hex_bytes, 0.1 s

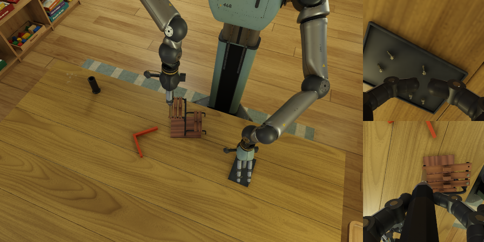R -47 814 631, -5 100 -2, 2 2 100, 21, tips 0 -22 144, 23 77 145, 0 17 145, -23 78 145. L 279 1109 474, 0 100 -7, 1 7 100, 9, tips 0 14 129, 23 -103 129, 0 -12 131, -23 -102 129. Base. Camera 1143, 0 85 53, 100 0 0

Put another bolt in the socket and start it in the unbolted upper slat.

80180C7E6800800800F26800800800800800800800800800800800800800800800800800800EEC800800800800800800800800800800800800800800800
